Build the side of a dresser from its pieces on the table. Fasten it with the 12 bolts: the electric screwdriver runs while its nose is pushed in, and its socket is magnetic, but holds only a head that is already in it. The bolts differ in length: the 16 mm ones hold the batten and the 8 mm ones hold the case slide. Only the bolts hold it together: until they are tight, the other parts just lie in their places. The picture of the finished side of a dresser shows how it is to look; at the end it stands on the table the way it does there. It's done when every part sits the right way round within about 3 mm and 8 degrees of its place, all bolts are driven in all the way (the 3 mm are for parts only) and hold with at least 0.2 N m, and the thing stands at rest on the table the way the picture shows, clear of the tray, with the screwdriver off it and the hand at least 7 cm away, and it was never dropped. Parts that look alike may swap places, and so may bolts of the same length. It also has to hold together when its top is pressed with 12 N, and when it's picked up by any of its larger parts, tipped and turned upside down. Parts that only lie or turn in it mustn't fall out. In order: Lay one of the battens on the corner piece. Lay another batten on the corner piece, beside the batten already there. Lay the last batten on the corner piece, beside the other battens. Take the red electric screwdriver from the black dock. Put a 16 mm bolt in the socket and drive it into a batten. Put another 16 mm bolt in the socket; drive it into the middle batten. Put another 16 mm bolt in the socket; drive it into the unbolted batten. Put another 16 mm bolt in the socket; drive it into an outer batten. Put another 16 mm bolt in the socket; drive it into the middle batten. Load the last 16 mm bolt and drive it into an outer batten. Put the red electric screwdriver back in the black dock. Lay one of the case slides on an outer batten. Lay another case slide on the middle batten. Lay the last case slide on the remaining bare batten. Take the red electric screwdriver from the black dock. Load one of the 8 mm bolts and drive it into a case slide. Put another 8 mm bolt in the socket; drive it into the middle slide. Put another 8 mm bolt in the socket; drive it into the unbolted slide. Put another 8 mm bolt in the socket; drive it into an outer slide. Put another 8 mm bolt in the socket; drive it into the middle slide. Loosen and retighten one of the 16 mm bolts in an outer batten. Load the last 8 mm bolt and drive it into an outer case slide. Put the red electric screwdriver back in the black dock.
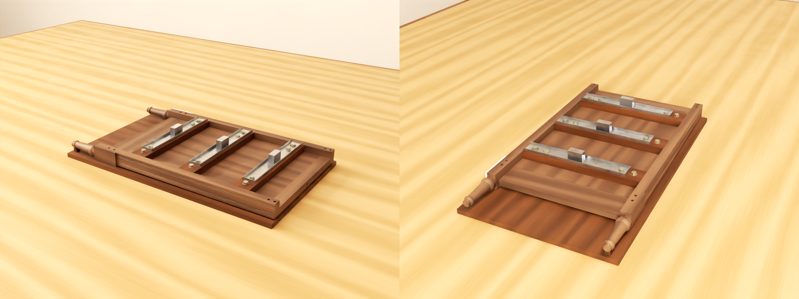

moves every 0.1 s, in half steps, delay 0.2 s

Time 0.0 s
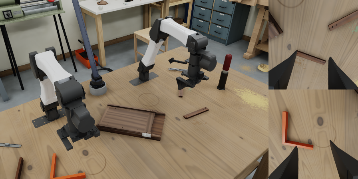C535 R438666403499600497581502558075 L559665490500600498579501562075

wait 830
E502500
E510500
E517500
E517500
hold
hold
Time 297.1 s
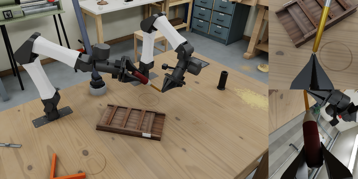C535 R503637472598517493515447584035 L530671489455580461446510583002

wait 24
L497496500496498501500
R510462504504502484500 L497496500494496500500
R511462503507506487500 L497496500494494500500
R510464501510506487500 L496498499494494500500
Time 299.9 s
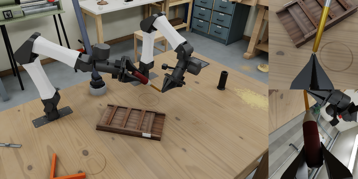C535 R503637472598517493515448584035 L530671489456580460445511583002

R508464500510506487500 L496496499493494502500
R510462501508506486500 L497496500493494502500
R510462501507506487500 L496496499493494502500
R510462501508506489500 L494496497494494500500
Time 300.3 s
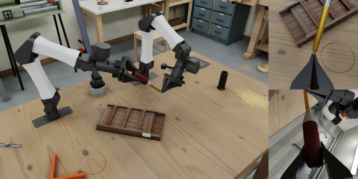C535 R503637472598519490519445581035 L530672489459580456442515580002

R510464501510506487500 L494496497494494500500
R511464500510506487500 L499494499493494499500
R513464501510506487500 L497496500492494500500
R511464503510506487500 L494498497492496500500
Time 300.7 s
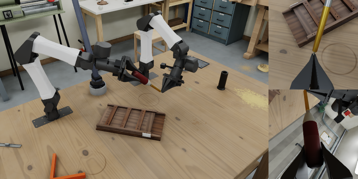C535 R503637472597521487523443579035 L530672488462579452439518577002

R511464503510508487500 L494498497493496502500
R513462501510506487500 L499494499494494500500
R513462501510506487500 L497494497494494500500
R513464501510506487500 L494494497492494500500
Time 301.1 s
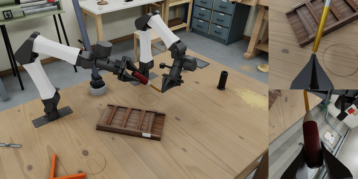C535 R503638472596524483528441576035 L530672488465578447437522575002

R513464501510506487500 L496496499492494500500
R513464501510506487500 L496496499492494500500
R511464503510508487500 L496494499493494502500
R511464503511508486500 L496494501493496502500
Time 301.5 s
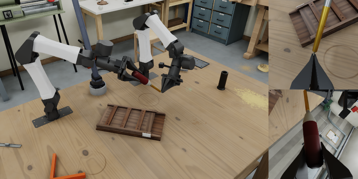C535 R503637472595526481532439573035 L530672488469576443435526571002

L496494501493498502500
L496496499496498501500
R511464503505502486500 L496496499
hold
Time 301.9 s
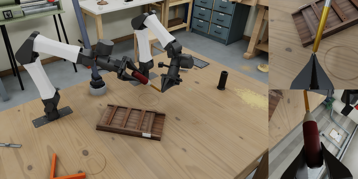C535 R503638472594528479535437570035 L530672489472575440433529568002

hold
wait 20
R513466501505504486500 L497496497496498501500
R513466501510506487500 L497496497494496500500
R513466501510506487500 L497496497493496499500
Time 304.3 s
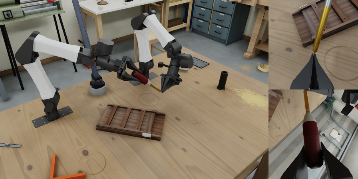C535 R503637472593528478535437569035 L530671489472575440432529568002

R514466503510506487500 L496496499493496499500
R514466503510506487500 L497496500493494499500
R514468503511506489500 L497496500492494500500
R514466503511508489500 L494494497492496500500
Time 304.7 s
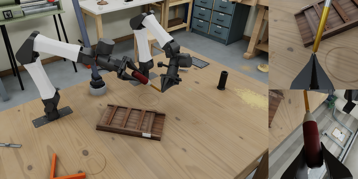C535 R503638472592530476538435566035 L530671489475574437431532565002

R513466501511508489500 L493494496492496500500
R513466501510506487500 L494494497492496500500
R514468503510506487500 L496494499492496500500
R514468503510506487500 L496496499493494499500
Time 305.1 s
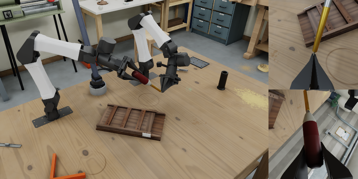C535 R503638472590533473543434562035 L530671489479572433429536560002

R513468501511508489500 L496496499493496499500
R513468501511508489500 L496496499493496499500
R516468501510508487500 L497494500493496499500
R516468501510508487500 L497494500493496499500
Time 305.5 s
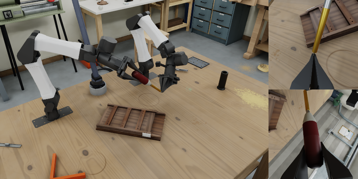C535 R503638472589536471546433558035 L530671489483569430427539556002

R516468501510508487500 L496494499492496500500
R513468501511508489500 L496496499492496500500
R514468500511508489500 L497496497490496499500
R514468500510508490500 L497496497491496497500
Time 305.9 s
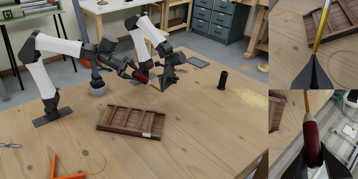C535 R503638472587538469549431554035 L530671489487567427426542552002

R516468501508506489500 L499496499493496499500
L497496500
R516468501505504486500
hold
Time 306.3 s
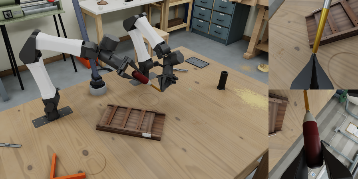C535 R503638471585541467553431549035 L530671489491564424425545548002

hold
hold
R516470501
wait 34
L497496497497500500515
L497496497497500500509
